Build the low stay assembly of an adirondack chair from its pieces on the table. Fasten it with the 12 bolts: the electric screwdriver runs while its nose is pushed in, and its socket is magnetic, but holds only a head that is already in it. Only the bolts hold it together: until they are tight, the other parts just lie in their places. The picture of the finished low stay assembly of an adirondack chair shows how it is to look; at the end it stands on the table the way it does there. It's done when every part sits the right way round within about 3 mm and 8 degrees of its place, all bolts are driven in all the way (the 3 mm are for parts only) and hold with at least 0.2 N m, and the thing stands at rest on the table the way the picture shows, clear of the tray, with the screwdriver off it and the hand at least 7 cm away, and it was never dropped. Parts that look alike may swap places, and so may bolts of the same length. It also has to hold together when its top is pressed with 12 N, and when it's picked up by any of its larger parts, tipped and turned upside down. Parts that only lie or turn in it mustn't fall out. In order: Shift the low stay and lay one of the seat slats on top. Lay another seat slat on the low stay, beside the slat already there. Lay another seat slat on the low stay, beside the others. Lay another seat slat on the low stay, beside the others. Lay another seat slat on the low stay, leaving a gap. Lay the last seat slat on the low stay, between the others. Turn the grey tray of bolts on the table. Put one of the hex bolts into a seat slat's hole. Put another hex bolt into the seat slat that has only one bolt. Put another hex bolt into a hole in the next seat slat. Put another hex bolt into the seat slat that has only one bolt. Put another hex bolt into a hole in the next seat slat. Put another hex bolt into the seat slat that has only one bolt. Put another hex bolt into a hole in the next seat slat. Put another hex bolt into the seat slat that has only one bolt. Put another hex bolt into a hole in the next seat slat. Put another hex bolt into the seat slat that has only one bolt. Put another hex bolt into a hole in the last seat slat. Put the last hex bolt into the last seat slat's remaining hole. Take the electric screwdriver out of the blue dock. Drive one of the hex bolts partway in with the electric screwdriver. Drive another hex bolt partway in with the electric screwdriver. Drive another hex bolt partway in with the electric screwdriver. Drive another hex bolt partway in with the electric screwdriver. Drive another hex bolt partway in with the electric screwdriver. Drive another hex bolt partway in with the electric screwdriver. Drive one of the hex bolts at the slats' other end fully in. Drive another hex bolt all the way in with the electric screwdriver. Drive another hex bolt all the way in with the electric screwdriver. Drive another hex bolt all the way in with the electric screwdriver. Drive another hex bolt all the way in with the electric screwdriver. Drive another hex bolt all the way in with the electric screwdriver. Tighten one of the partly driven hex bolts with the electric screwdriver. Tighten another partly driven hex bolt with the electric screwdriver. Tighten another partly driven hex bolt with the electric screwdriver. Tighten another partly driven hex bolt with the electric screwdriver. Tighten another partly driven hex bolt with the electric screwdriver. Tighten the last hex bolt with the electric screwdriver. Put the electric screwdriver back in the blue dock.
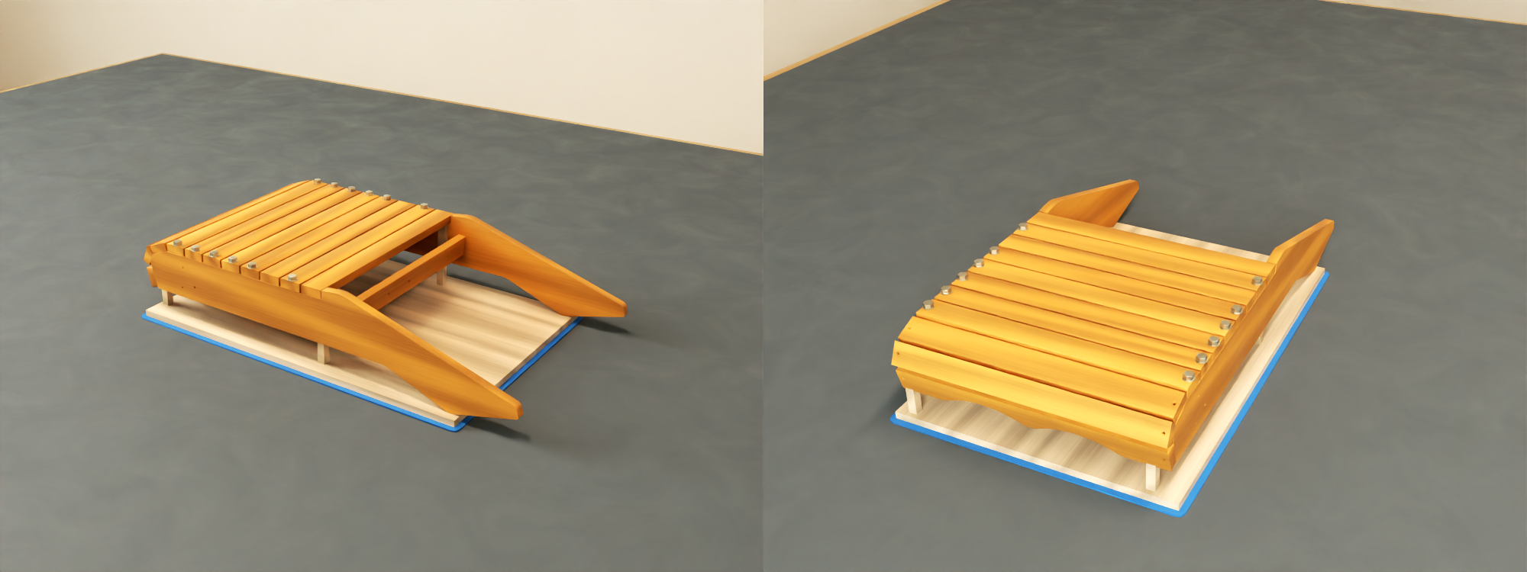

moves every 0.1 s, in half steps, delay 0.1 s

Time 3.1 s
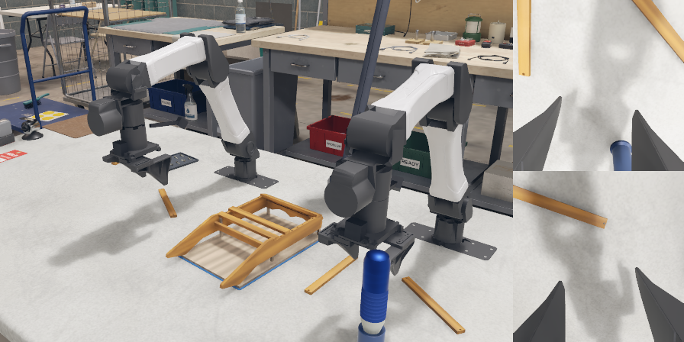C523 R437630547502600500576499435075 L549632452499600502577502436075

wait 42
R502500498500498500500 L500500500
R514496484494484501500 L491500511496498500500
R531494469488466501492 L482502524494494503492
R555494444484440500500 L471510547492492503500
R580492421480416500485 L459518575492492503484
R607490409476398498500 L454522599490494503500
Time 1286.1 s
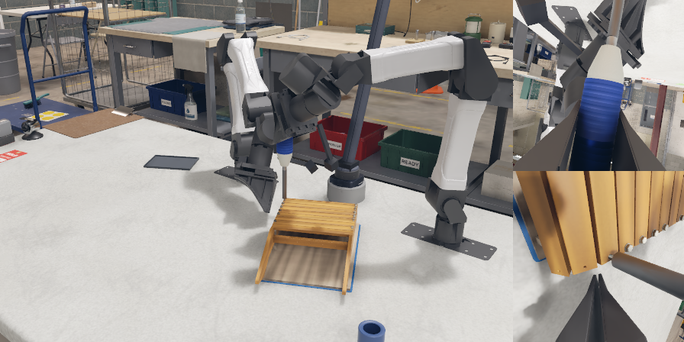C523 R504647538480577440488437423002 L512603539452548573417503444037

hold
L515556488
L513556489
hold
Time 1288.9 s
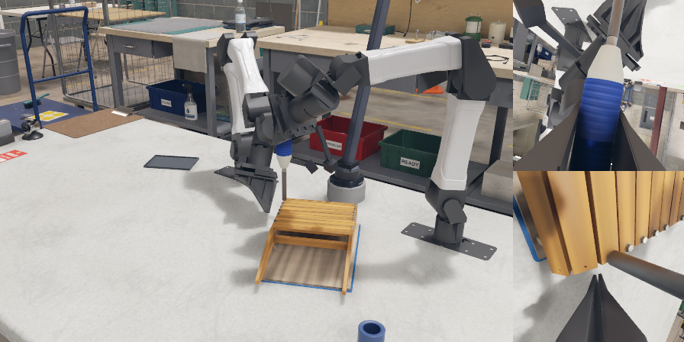C523 R504647538480577440488437423002 L511604539452548574417504444037

hold
hold
L515556488
hold
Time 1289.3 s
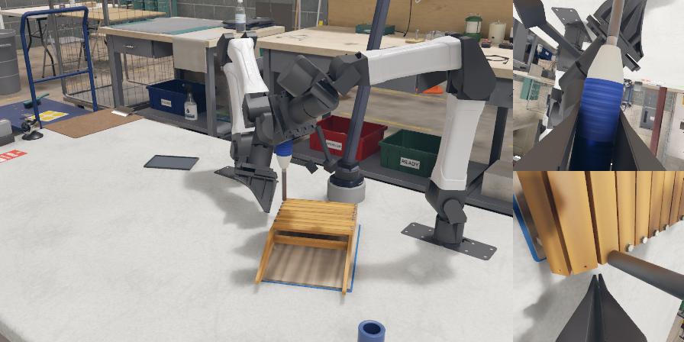C523 R504647538480577440488437423002 L511604539452548574417504444037

L513556489
hold
hold
L513556491493494475500
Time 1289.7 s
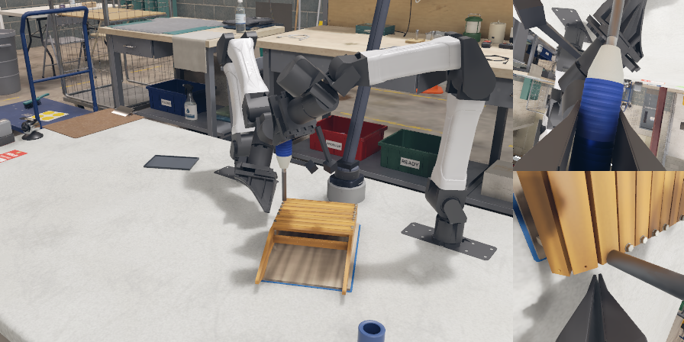C523 R504647538480577440488437423002 L511604539453548574417504444037

hold
hold
L515556488
hold
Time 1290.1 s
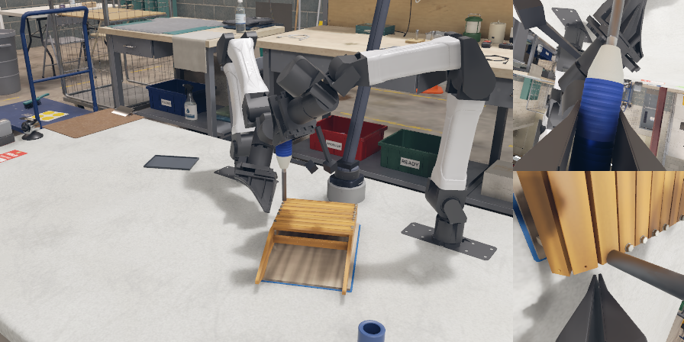C523 R504647538480577440488437423002 L511604539453548574417504444037

hold
hold
hold
hold
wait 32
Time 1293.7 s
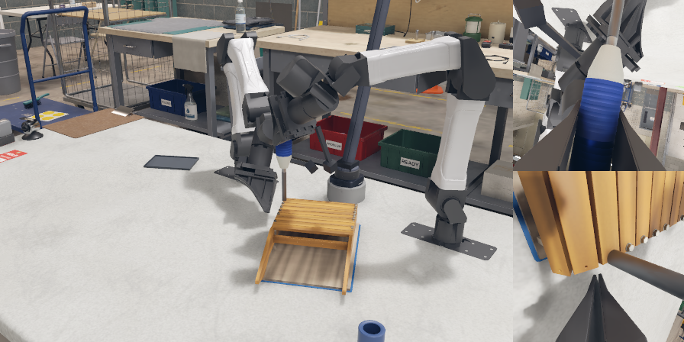C523 R504647538480577440488437423002 L511604539453548574417504444037

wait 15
L511540491496496482500
L506506497498498496500
L498470502501502512500
L493436509503506526500
L487412511506508536500
L486400516506510542500
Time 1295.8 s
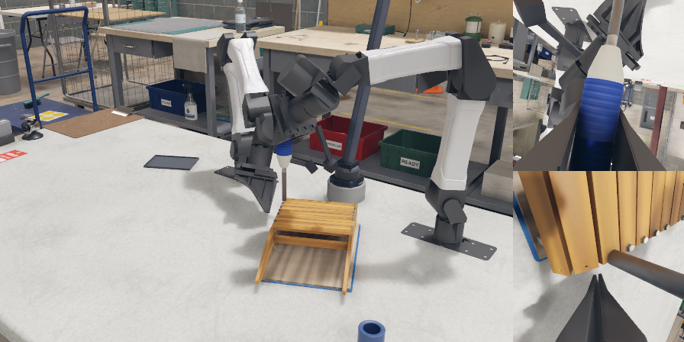C523 R504647538480577440488437423002 L511603540452547574417503444037

L486392516507510546500
L486390516
L489394515504510544500
L493404511504508538500
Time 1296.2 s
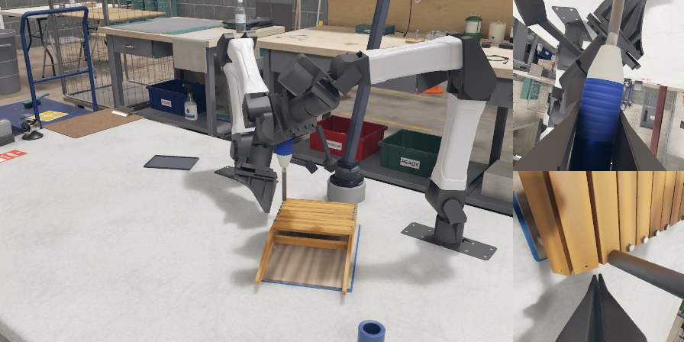C523 R504647538480577440488437423002 L511602540452547574417503444037

R497494506 L496412504501506534500
R498476502502504502500 L502418496501504526500
R504450496 L512422481500502522500
R511420487500502500500 L528414463500498522500
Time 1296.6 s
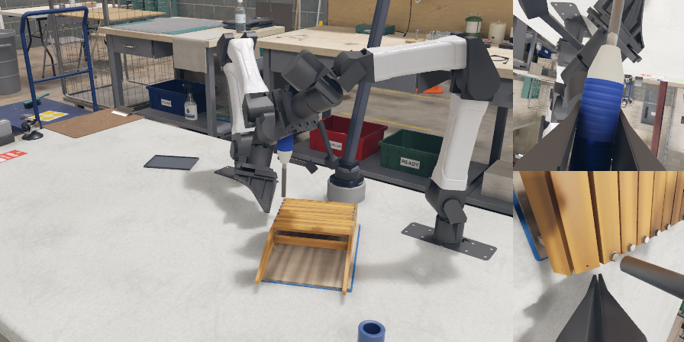C523 R504648539479578440488438423002 L512600539450546574417500444037

R527396467496496498500 L550416439502492524500
R545394451494484499500 L576430420502486522500
R559410444494476499500 L599440409502480524500
R566436437490470499500 L618454412502476524500
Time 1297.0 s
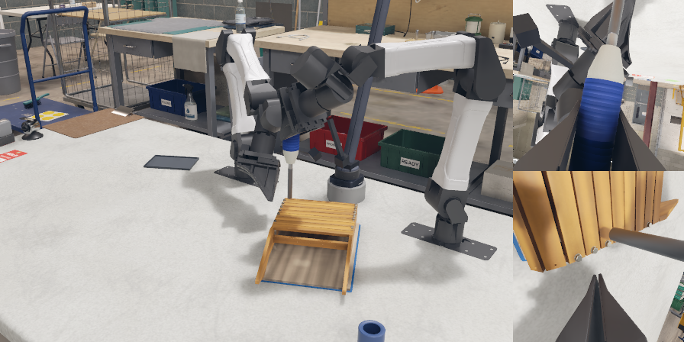C523 R506636535481577439489436424002 L516597530445547569422499438037

R570458435486466499500 L629472423502472520500
R572466432480464498500 L628480437500470520500
R582458415470460497500 L620478452498468522500
R600448393457452496500 L605480467496470524500
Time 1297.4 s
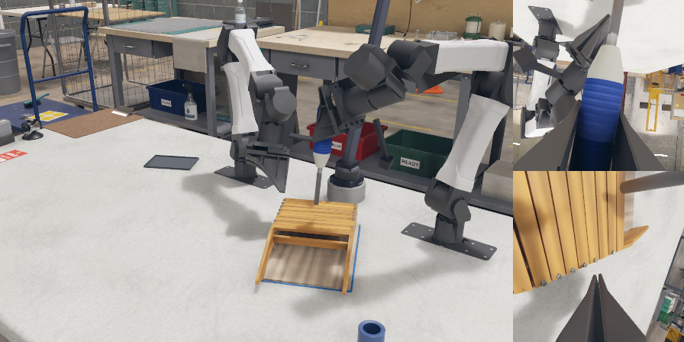C523 R513629527487574434496433426002 L532594514430545555436494423037

R614446380449444497500 L583482484494476525500
R620450379446440500500 L554484495496486522500
R617458388446442502500 L526484501498496518500
R608464400448446503500
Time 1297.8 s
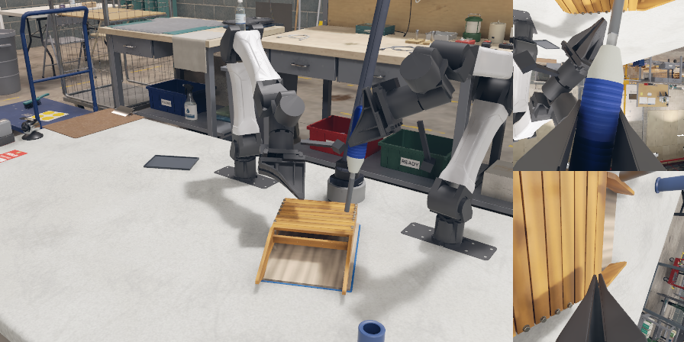C523 R526628513503563423511423437002 L547594507417543536455487412037

R596472416454452505500
R578480436462462504500
R556496460474472505500
R535516486488482503500 L493478511
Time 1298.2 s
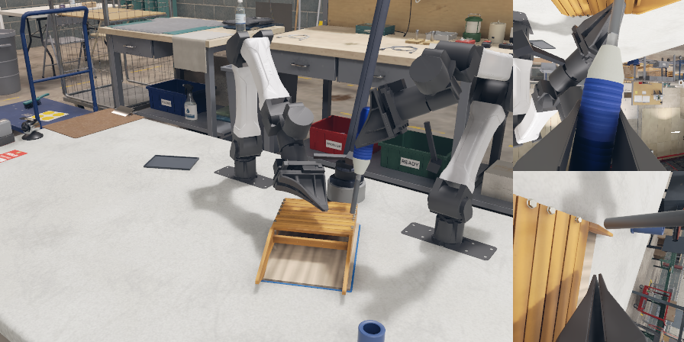C523 R535629503516553417523416451002 L548594506417543535456486411037

R520524502498490502500 L495478511499508514500
R513524507502494502500
hold
hold
